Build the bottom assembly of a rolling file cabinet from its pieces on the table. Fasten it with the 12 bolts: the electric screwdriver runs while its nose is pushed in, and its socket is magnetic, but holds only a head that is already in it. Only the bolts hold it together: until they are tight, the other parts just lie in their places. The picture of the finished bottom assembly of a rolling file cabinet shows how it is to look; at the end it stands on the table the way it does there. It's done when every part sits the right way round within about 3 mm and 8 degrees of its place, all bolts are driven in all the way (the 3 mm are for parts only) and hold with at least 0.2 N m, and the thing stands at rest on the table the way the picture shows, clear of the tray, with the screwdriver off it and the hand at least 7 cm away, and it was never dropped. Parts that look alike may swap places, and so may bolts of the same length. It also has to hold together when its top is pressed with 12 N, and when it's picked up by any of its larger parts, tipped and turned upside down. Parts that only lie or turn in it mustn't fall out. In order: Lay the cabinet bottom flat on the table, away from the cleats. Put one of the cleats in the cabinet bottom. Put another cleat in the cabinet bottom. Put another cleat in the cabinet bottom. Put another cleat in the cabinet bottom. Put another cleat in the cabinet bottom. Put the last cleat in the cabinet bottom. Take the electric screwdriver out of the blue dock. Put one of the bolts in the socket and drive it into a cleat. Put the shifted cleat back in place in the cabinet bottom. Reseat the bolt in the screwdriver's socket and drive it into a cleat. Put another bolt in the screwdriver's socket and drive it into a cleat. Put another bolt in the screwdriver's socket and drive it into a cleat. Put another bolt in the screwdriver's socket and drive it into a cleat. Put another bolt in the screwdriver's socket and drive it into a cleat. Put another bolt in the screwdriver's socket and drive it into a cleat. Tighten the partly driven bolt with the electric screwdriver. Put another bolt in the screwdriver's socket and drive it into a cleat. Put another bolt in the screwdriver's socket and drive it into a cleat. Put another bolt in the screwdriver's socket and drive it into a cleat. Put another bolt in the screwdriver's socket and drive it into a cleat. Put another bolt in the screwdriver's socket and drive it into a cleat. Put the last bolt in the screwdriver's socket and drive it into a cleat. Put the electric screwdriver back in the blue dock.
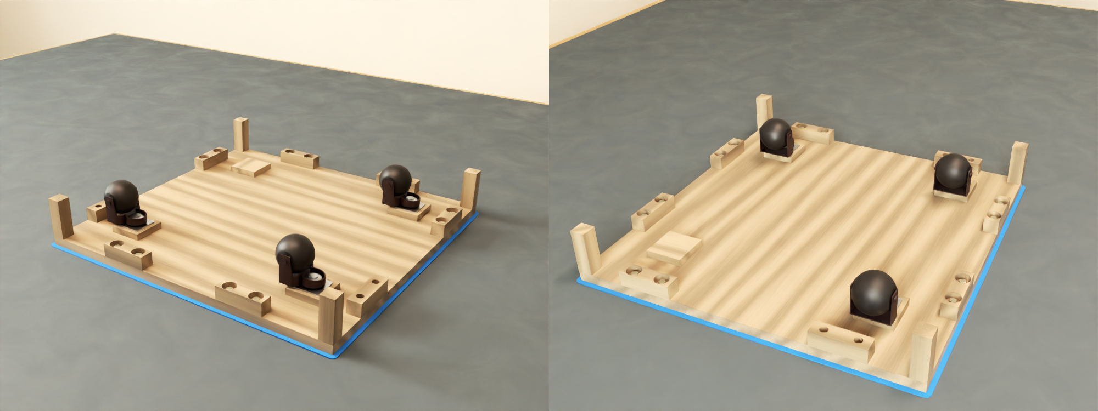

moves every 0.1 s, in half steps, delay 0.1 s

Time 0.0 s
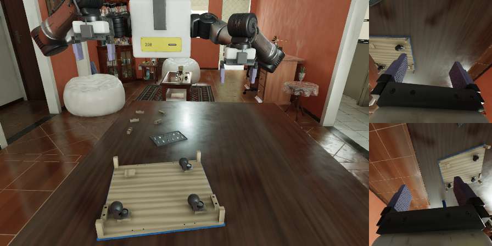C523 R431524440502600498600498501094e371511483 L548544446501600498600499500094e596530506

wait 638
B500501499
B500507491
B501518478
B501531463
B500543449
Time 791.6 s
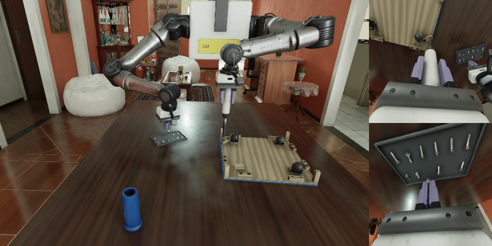C523 R483608488487597521412498453002e420550524 L546567465498600502400498500030e624502472

hold
hold
hold
hold
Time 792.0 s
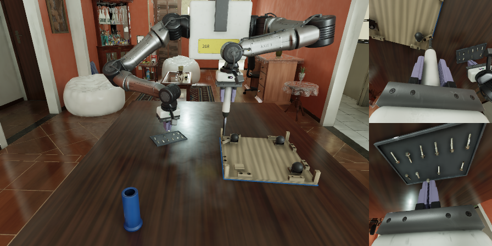C523 R483608488487597521412498453002e420550524 L546567466498600502400498500030e625501472

hold
hold
hold
hold
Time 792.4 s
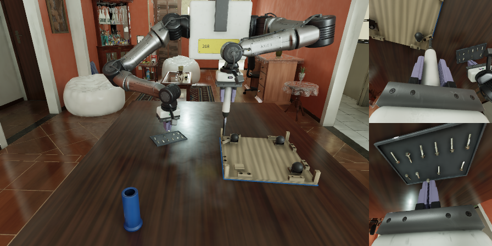C523 R483608488487597521412498453002e420550524 L546567466498600502400498500030e625502472

hold
hold
hold
R500500500
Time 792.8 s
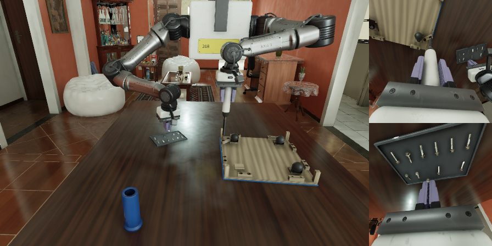C523 R483608488487597521412498453002e420550524 L546567466498600502400498500030e625502472

hold
hold
hold
hold
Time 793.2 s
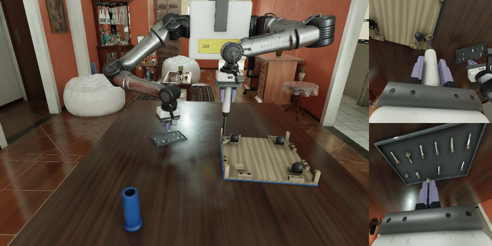C523 R483608488487597521412498453002e420550524 L546567466498600502400498500030e625502472

hold
hold
hold
hold
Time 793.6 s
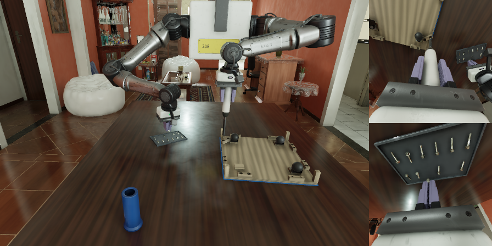C523 R483608488487597521412498453002e420550524 L546567466498600502400498500030e625502472

hold
hold
hold
hold
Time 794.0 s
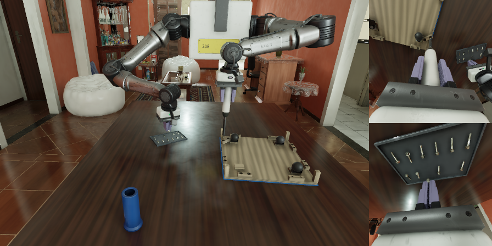C523 R483608488487597521412498453002e420550524 L546567466498600502400498500030e625502472

hold
hold
hold
hold
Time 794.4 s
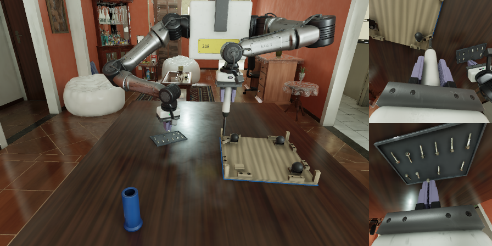C523 R483608488487597521412498453002e420550524 L546567466498600502400498500030e625502472

hold
hold
hold
hold
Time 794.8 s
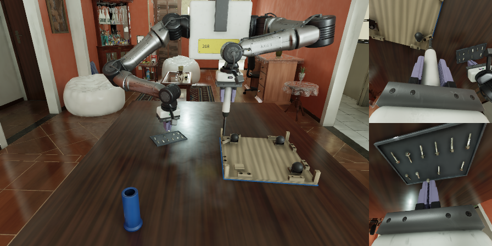C523 R483608488487597521412498453002e420550524 L546567466498600502400498500030e625502472

hold
hold
hold
hold
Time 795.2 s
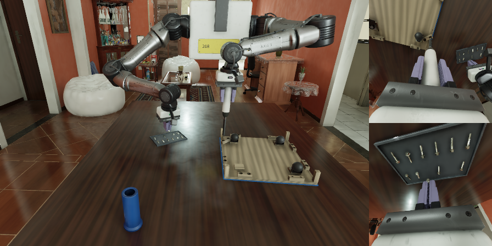C523 R483608488487597521412498453002e420550524 L546567466498600502400498500030e625502472

hold
hold
hold
hold
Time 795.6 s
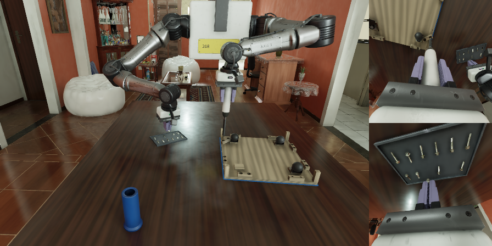C523 R483608488487597521412498453002e420550524 L546567466498600502400498500030e625502472

hold
hold
hold
hold
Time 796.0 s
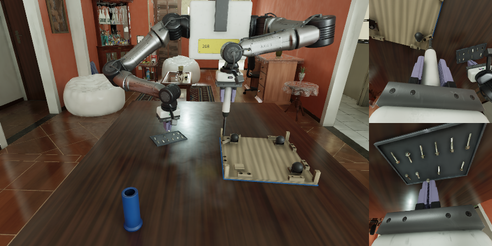C523 R483608488487597521412498453002e420550524 L546567466498600502400498500030e625502472

hold
hold
hold
hold
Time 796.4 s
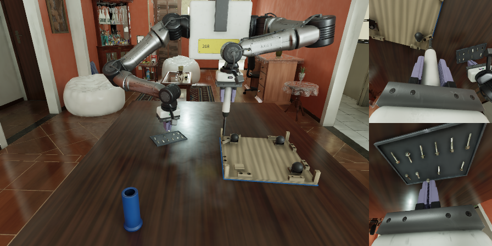C523 R483608488487597521412498453002e420550524 L546567466498600502400498500030e625502472

hold
hold
hold
hold
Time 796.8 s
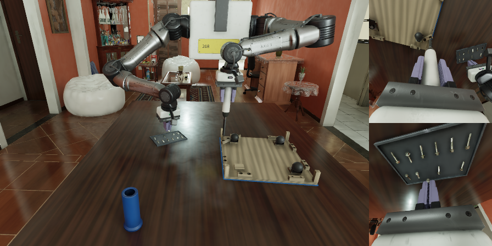C523 R483608488487597521412498453002e420550524 L546567466498600502400498500030e625502472

hold
hold
hold
hold
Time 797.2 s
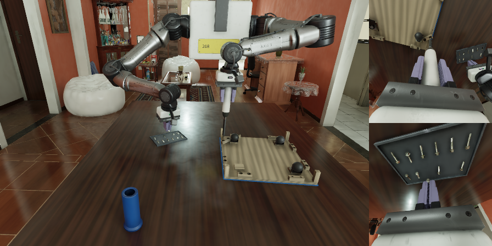C523 R483608488487597521412498453002e420550524 L546567466498600502400498500030e625502472

hold
hold
hold
hold
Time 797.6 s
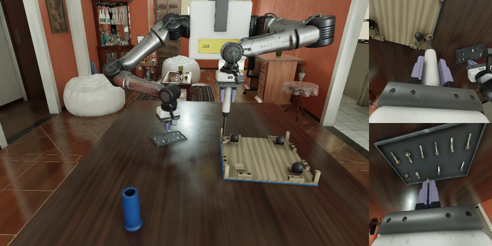C523 R483608488487597521412498453002e420550524 L546567466498600502400498500030e625502472

hold
hold
hold
hold
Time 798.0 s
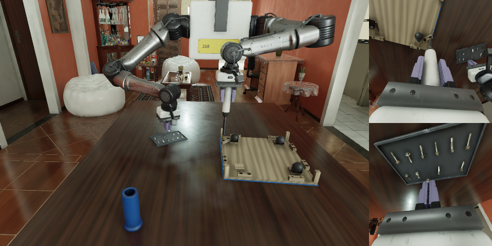C523 R483608488487597521412498453002e420550524 L546567466498600502400498500030e625502472

hold
hold
hold
hold
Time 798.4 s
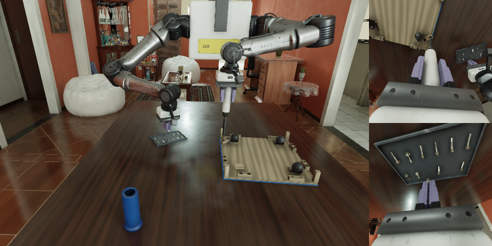C523 R483608488487597521412498453002e420550524 L546567466498600502400498500030e625502472

hold
hold
hold
hold
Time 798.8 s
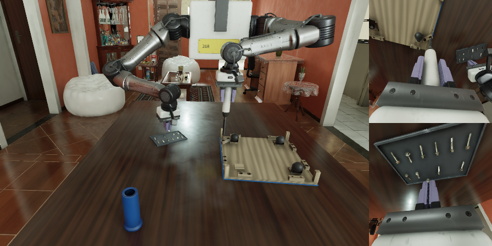C523 R483608488487597521412498453002e420550524 L546567466498600502400498500030e625502472

hold
hold
hold
hold
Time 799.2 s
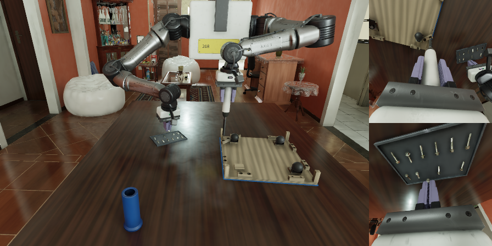C523 R483608488487597521412498453002e420550524 L546567466498600502400498500030e625502472

hold
hold
hold
hold
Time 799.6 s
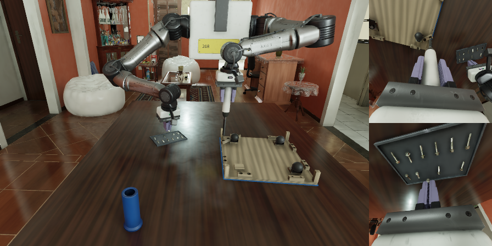C523 R483608488487597521412498453002e420550524 L546567466498600502400498500030e625502472

hold
hold
hold
hold
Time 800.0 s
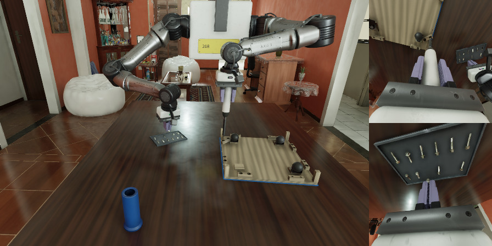C523 R483608488487597521412498453002e420550524 L546567466498600502400498500030e625502472

hold
hold
hold
hold
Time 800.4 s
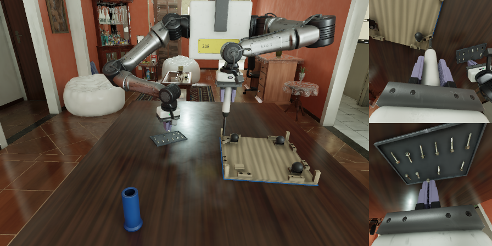C523 R483608488487597521412498453002e420550524 L546567466498600502400498500030e625502472

hold
hold
hold
hold
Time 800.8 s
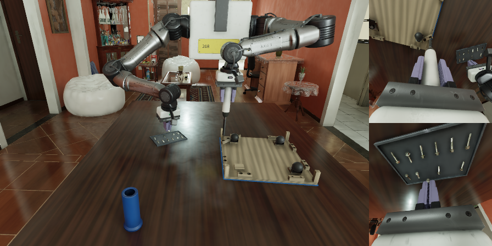C523 R483608488487597521412498453002e420550524 L546567466498600502400498500030e625502472

hold
hold
hold
hold
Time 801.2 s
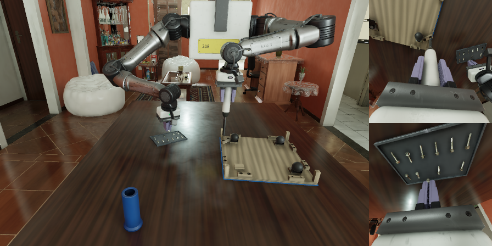C523 R483608488487597521412498453002e420550524 L546567466498600502400498500030e625502472

hold
hold
hold
hold
